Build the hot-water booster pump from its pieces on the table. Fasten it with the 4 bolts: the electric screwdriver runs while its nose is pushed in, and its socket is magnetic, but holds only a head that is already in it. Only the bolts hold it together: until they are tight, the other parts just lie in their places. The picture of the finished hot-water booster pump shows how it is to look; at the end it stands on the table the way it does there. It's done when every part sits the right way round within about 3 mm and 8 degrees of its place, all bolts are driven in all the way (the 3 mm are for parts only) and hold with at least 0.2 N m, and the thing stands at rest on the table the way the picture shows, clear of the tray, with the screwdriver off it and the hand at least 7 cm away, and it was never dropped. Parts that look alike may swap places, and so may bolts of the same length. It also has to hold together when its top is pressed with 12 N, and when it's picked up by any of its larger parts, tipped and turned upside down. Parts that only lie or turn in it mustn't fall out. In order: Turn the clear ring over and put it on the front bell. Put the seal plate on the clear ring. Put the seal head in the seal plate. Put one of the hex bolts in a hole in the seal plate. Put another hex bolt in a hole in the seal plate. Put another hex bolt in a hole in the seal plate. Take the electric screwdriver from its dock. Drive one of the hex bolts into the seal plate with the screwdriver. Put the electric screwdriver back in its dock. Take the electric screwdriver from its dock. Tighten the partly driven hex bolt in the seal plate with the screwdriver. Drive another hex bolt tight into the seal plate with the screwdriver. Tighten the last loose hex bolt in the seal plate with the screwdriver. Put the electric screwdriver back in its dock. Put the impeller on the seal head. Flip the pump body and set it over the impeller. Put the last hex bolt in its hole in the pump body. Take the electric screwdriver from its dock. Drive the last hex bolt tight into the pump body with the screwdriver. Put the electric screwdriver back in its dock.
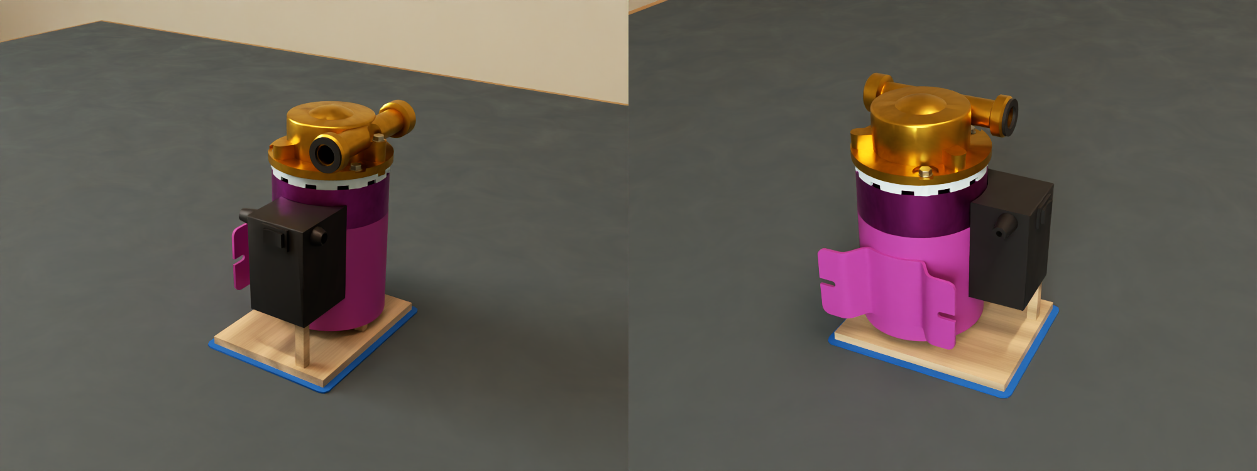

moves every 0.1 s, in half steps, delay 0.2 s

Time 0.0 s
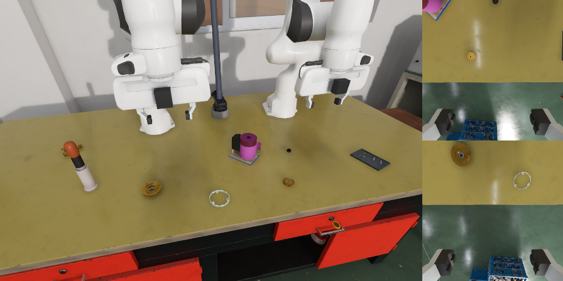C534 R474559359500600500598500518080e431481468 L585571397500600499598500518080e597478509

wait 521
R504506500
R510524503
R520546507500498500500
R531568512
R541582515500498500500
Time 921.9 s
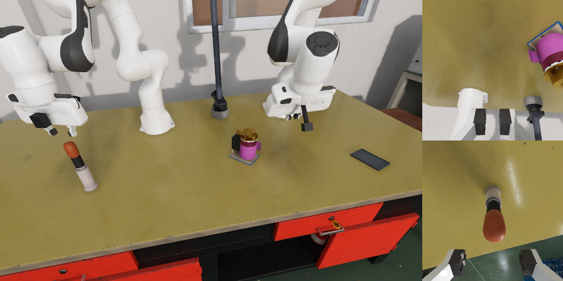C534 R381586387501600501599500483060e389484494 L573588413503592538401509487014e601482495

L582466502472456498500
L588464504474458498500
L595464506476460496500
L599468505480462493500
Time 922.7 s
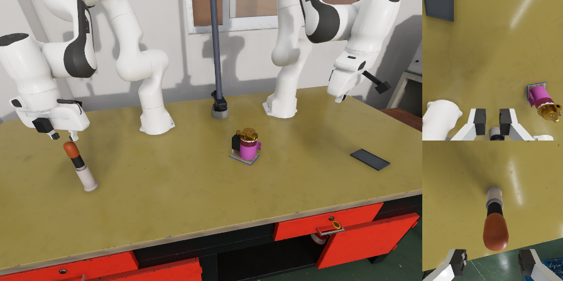C534 R381588387500600500599500483055e389483493 L613574416496600504427500432014e587478521

L536494506496486494500
L516498501498494496500
hold
hold
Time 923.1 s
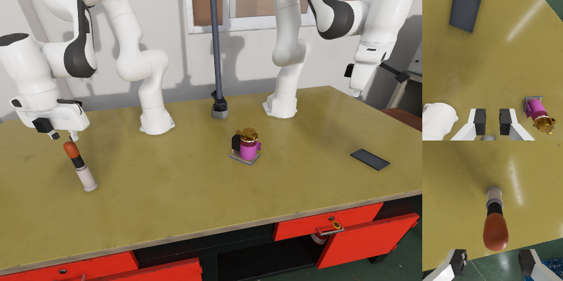C534 R381588387500600500599500483055e389483493 L622572417500600500435499424014e586478523

hold
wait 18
R500504500
R504518498502500498500
R506538498
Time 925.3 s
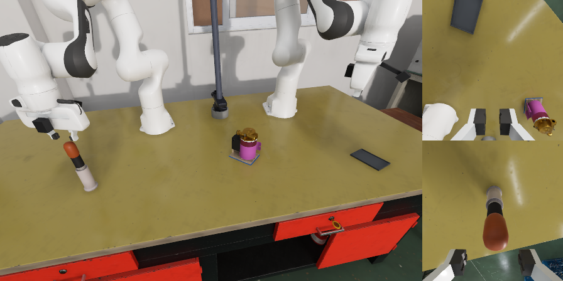C534 R381588387500600500599500483055e390483493 L622572417500600500435500424014e586478523

R506550498502500498500
R504548498
R500538496498500502500e520496463
R496524498
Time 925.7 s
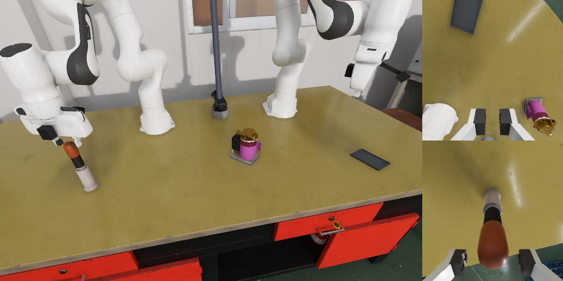C534 R382596386502600502599499484055e392483485 L622572417500600500435500424014e586478523

hold
hold
hold
hold
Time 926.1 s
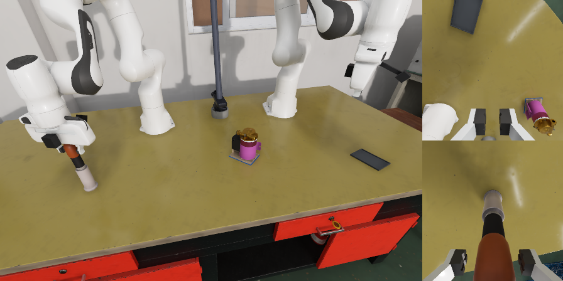C534 R382601386500600501599500483055e394482482 L622572417500600500435500424014e586478523

R500500500
R500500500500500500493
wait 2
R500500500500500500493
R500500500500500500493
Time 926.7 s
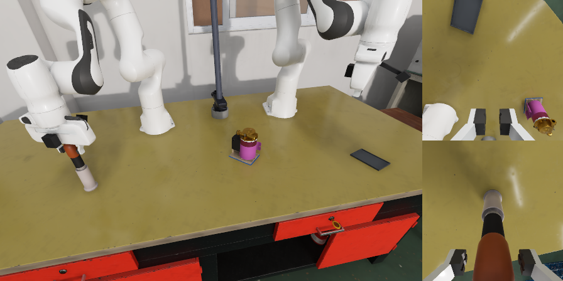C534 R382601386500600501599500484048e394482482 L622572417500600500435500424014e586478523

R500500500500500500493
R500500500500500500493
R500500500500500500493
hold
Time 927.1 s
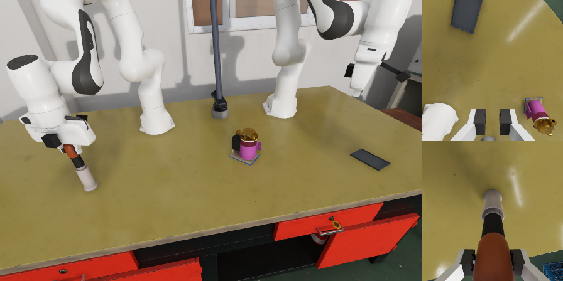C534 R382601386500600501599500484035e394482482 L622572417500600500435500424014e586478523

hold
R500500500500500500493
R500500500500500500504
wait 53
R500492500
R498480500
R500458498
R502436494
